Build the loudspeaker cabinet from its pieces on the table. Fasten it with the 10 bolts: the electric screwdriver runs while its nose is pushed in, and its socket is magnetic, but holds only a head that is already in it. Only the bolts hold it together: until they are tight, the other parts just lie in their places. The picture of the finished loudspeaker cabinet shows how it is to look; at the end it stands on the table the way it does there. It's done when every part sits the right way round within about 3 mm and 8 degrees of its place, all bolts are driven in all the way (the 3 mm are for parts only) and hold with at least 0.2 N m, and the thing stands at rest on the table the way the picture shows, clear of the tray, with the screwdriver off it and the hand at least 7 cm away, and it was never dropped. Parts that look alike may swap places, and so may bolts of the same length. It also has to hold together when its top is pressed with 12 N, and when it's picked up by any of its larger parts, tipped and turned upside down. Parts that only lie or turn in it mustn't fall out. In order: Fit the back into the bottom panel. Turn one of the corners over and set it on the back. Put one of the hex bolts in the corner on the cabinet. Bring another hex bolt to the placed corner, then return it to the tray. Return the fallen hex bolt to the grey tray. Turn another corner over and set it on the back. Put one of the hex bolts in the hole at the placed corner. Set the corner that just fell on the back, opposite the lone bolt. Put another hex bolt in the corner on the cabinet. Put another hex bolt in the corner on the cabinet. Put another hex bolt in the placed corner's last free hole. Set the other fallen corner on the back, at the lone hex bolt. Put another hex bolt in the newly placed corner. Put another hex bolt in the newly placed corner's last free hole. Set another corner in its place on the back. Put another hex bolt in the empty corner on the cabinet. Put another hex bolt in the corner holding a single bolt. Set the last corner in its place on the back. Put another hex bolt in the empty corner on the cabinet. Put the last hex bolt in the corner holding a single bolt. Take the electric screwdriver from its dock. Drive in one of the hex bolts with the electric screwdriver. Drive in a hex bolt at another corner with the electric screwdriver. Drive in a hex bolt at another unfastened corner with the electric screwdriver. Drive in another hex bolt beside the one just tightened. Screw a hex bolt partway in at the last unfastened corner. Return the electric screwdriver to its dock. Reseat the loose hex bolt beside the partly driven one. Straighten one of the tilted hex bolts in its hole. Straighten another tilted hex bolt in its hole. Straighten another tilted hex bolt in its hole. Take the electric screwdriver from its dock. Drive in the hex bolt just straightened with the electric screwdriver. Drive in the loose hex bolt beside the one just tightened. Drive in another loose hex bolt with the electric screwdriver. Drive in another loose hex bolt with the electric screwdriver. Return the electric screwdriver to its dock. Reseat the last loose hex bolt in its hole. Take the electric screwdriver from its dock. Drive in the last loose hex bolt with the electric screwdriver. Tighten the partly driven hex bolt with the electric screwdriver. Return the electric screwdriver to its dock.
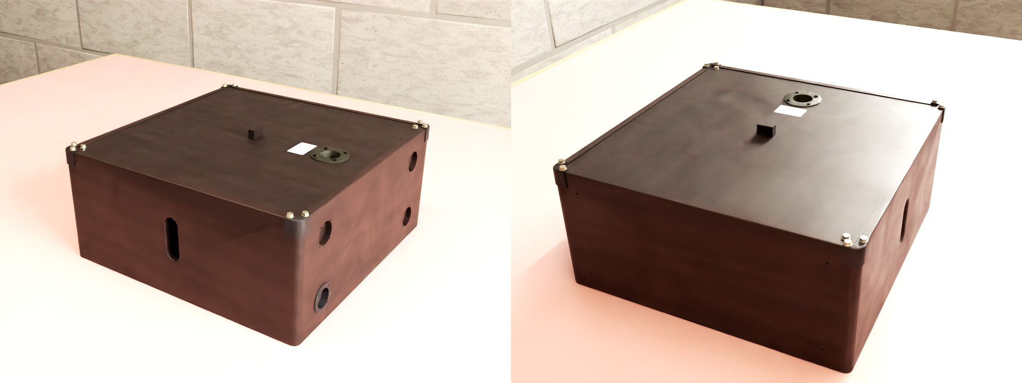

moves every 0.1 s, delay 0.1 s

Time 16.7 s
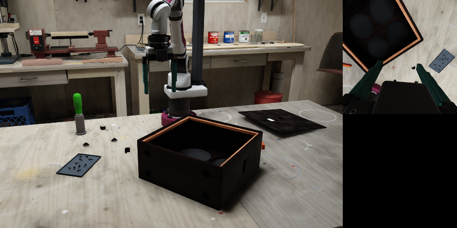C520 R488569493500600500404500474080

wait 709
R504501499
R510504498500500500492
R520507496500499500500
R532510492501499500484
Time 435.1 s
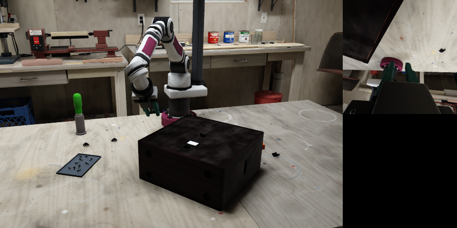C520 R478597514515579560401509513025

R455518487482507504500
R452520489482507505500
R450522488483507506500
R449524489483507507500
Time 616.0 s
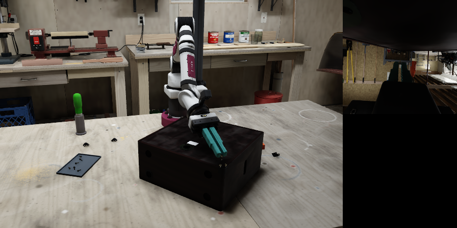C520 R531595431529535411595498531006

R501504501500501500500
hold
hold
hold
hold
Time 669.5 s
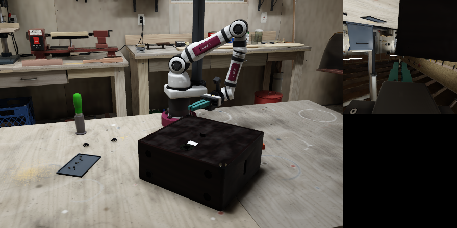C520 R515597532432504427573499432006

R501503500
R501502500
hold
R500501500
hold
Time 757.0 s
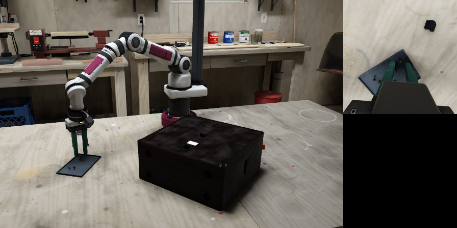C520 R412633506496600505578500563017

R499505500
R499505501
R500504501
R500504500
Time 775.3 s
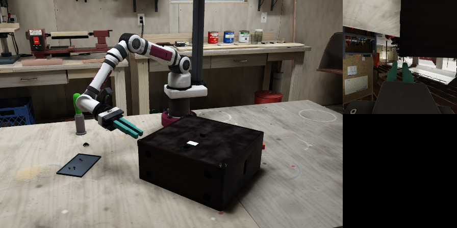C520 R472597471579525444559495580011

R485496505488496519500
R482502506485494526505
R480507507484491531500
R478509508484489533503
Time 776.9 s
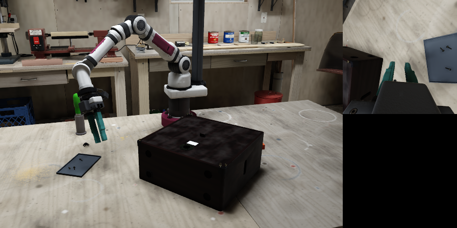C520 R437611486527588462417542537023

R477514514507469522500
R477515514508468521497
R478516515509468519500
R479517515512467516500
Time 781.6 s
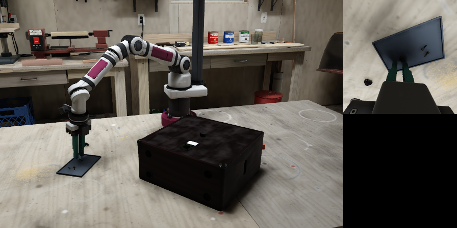C520 R411634503486598511437500422012

R500506500
R500505500
R500504500
R500504500
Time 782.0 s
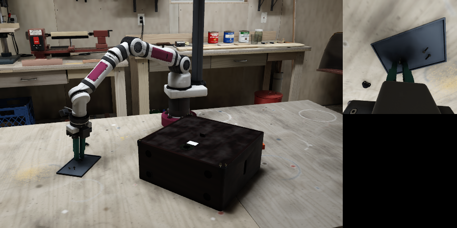C520 R411636503486598511438500421012

R500504500
R500500500
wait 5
R500500500500500500488
hold
hold
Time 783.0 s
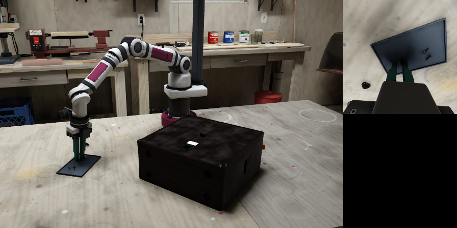C520 R411636503486598511438500421012

hold
hold
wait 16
R500497500
R500494500
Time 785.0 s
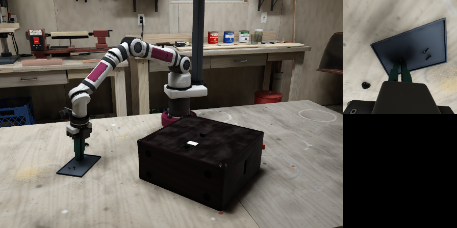C520 R411636503486598511438500421006

R500490499
R500486499
R503482499499503498500
R508481499497508497500
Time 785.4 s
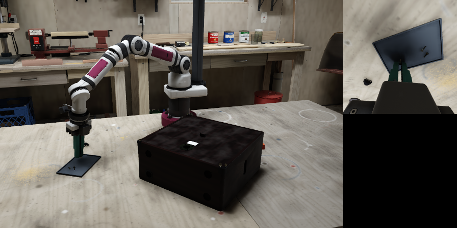C520 R411632503486598511438500421006

R516482497495516495500
R522485496493524491500
R528488495492529488500
R532490494491532486500
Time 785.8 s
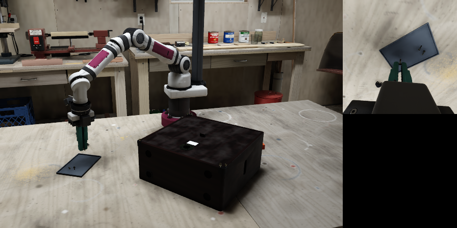C520 R417624501495600505422499437006

R533493493492533484500
R532495492494533483500
R532495491496533481500
R532494491497532480500
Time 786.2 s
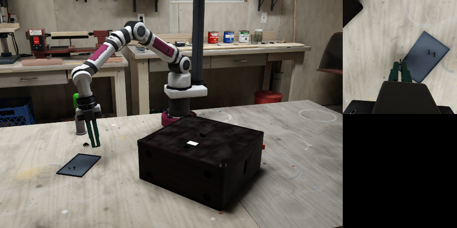C520 R431621498516598491403514480006

R531492490498531478500
R530490490499531477500
R529490489501530476500
R527490488502529474500
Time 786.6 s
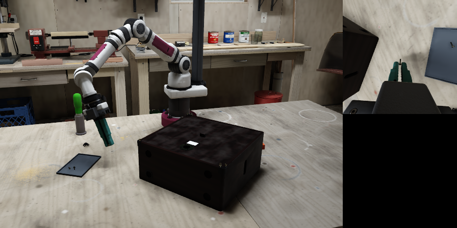C520 R444617494537590476413542525006

R526488488503527473500
R525487488504526472500
R524486487506525471500
R523485486507523470500
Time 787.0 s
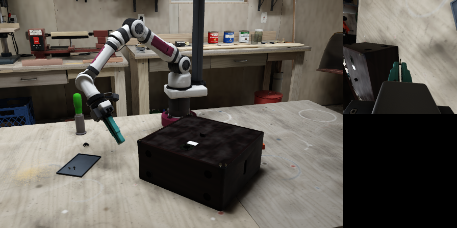C520 R456612489555574461451567557006

R522485487508521470500
R520485487509520469500
R516484487510519468500
R513484488510517467500
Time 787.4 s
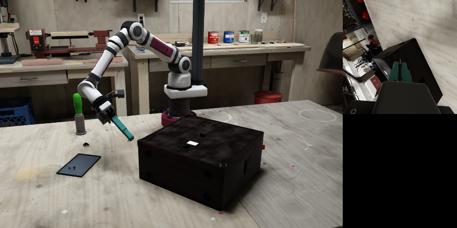C520 R465606483568552449503568573006

R512485489511515467500
R511485488512513466500
R510487489512511466500
R508489490512510468500
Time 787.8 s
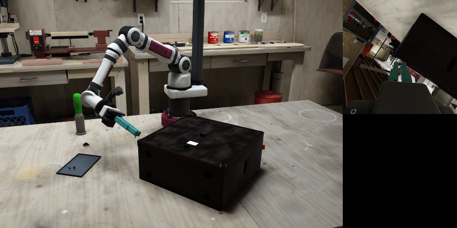C520 R470599478575527439549541577006

R505493491510508473500
R503497492508505479500
R501501496505503487500
R500502499502501494500
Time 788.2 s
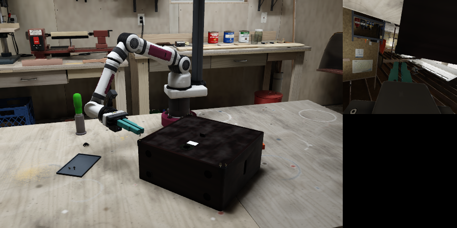C520 R473596474574506433567505574006

R500502500
hold
hold
hold
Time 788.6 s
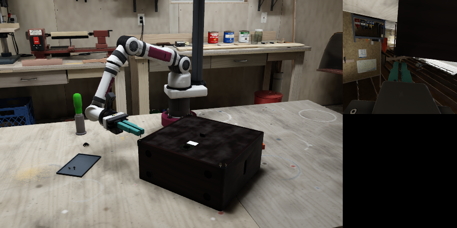C520 R473597474574503432568500574006

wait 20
R499501500
R498502500501500499500
R497502500
R498502499501500499500
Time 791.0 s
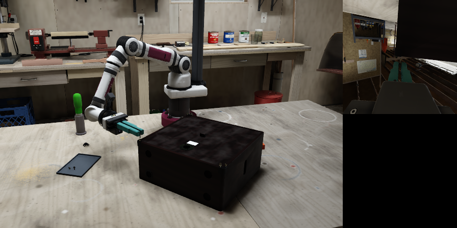C520 R472597474574503432568499574006

R499503499
hold
R499501500
R499501500
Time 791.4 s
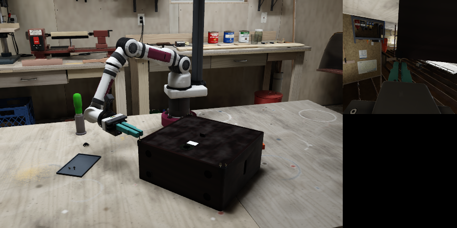C520 R472598473574503433568498574006

R500502501
hold
R500501500
R499502500
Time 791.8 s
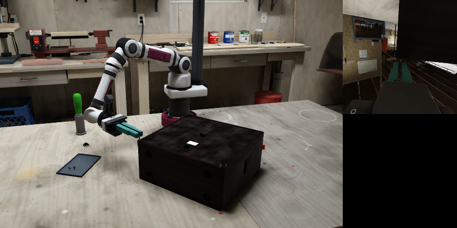C520 R472598474574503432568498574006

hold
R500500500
hold
hold
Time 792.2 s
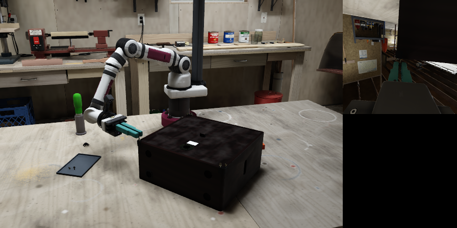C520 R472598474574503432568498574006

hold
hold
hold
hold
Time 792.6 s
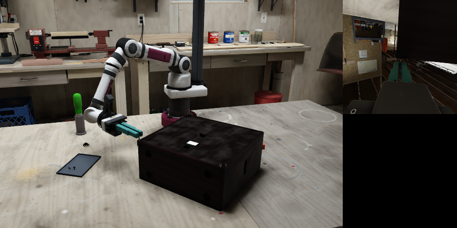C520 R472598474574503433568498574006

hold
R500501499
hold
R501502499
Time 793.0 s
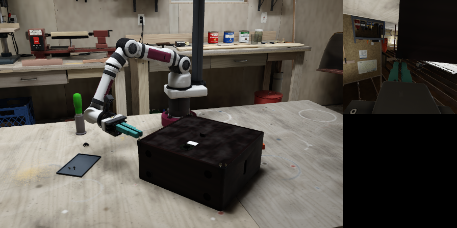C520 R472598473574503433568498574006

R502502499
R502501499
R501500499
hold
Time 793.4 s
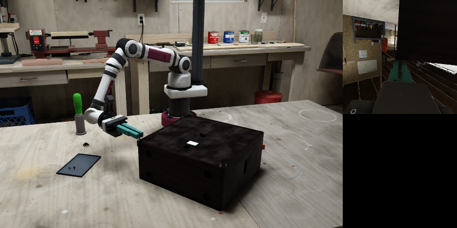C520 R472599473574503433568498574006

R501500499
R501501499
R501502499
R501502499
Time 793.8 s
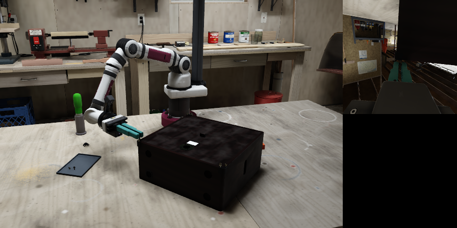C520 R472599473574503433568498574006

R501502499
R501503499
R501503499
R501502500
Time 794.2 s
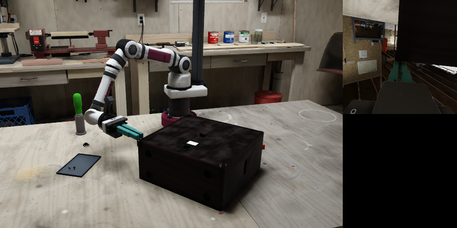C520 R472600473574503433568498574006

R501502500
hold
hold
hold
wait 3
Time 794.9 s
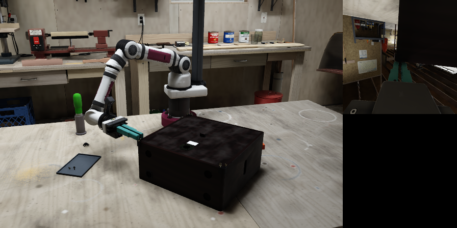C520 R472600473574503432568498574006

R501501500
hold
hold
hold
hold
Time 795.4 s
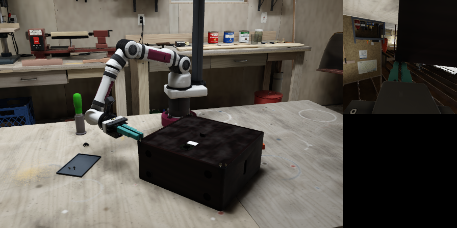C520 R472600473574503432568498574006

hold
hold
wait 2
R500501499
hold
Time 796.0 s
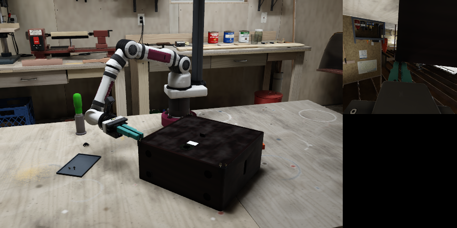C520 R472600473574503432568498574006

hold
hold
hold
hold
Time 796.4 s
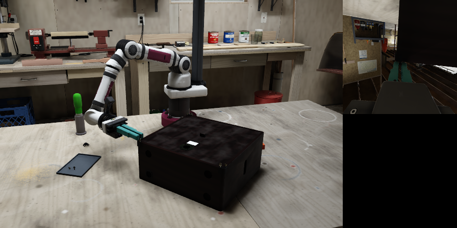C520 R472600473574503432568498574006

hold
hold
hold
hold
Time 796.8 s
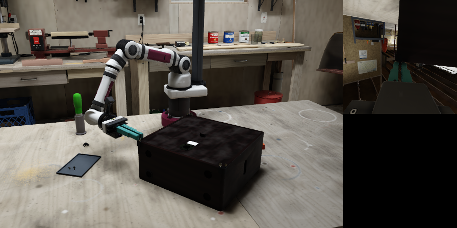C520 R472600473574503432568498574006

hold
R501500499499500499500
R501500500498500497500
R501500500498500496500
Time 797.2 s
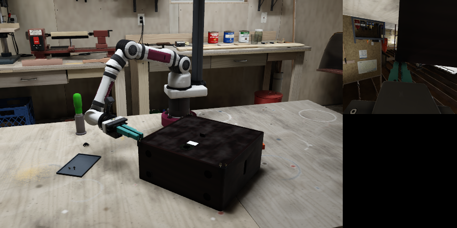C520 R472600473574502432568498574006

R501501500497500496500
R501501500497500495500
R501501501497500496500
R501502501499500497500
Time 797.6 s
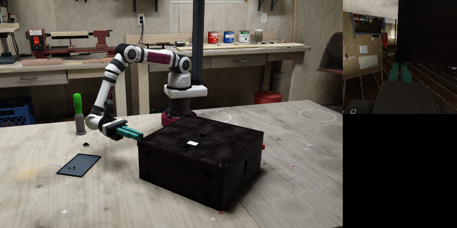C520 R472600473573494432568497574006

R501502500500500499500
hold
R501502500
hold
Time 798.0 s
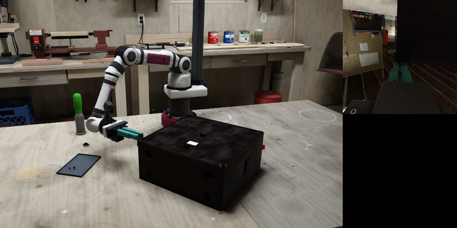C520 R472600473573491432568496574006

hold
hold
hold
R501501500
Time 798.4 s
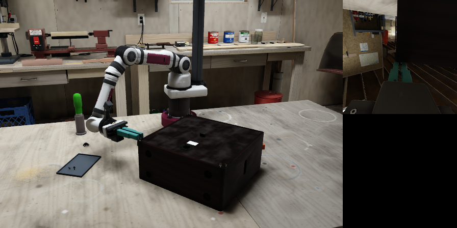C520 R472600473573491432568496573006

hold
hold
hold
R501502500
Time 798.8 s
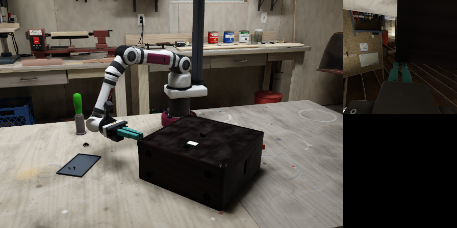C520 R472600473573492432568496573006

hold
hold
hold
hold
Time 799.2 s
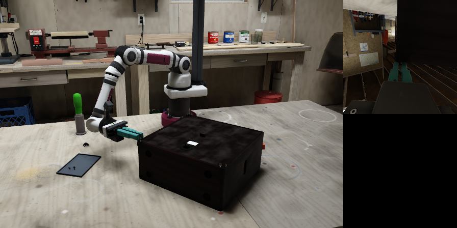C520 R472600473573491432568496573006

hold
hold
hold
R502501500
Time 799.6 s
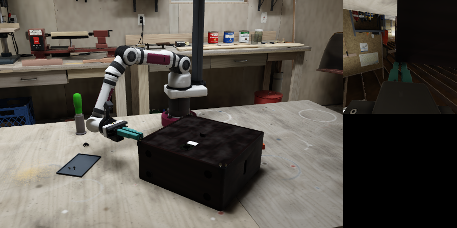C520 R472600473573491432568496573006

R501501500
R501501499
R500501498
R500501498500500500500
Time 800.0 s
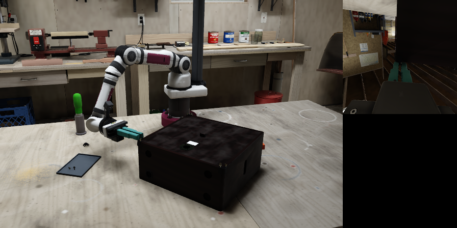C520 R472600473573492432568496574006

hold
hold
hold
hold
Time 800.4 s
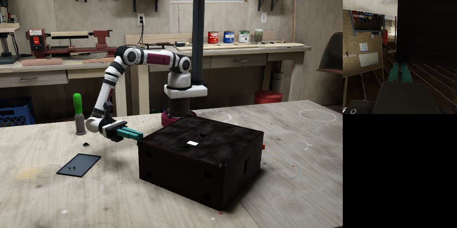C520 R472600473573491432568496574006

hold
hold
hold
hold
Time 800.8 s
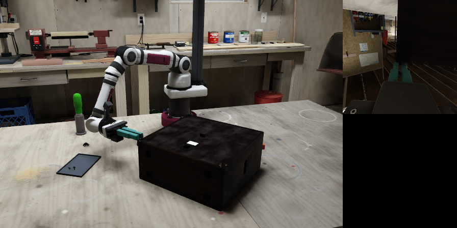C520 R472600473573491432568496574006

R500501499501500501500
R500501500502500503500
R500501500503500504500
R500501500503500505500
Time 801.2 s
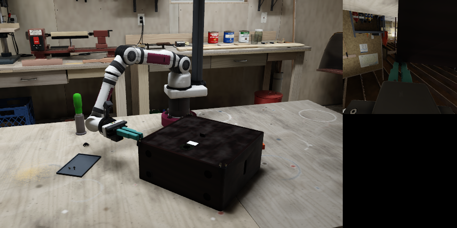C520 R472600473573494432568497574006

R500501500503500505500
R500502501503500504500
R500502501502500503500
R500502500502500502500
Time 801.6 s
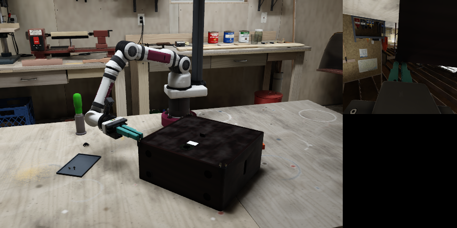C520 R472600473573501432568498573006

hold
hold
hold
hold
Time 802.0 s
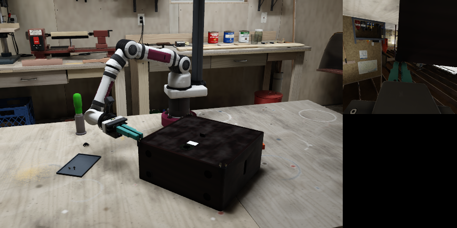C520 R472600473573503432568498573006

hold
hold
hold
R500502501
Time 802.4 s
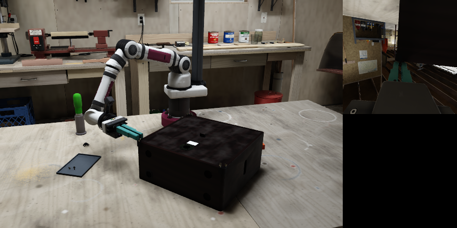C520 R472600473573503432568498573006

hold
R501501501
hold
hold
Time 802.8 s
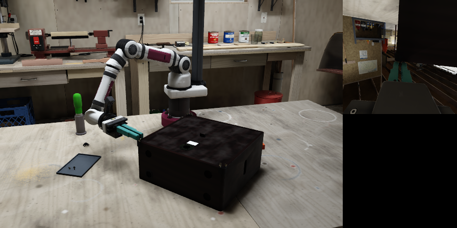C520 R472600473573504432568498573006

R500501501
hold
hold
hold
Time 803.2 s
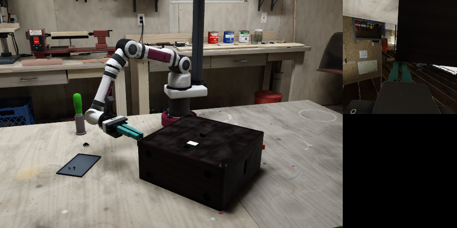C520 R472600473573504432568498573006

hold
hold
R501501500
hold
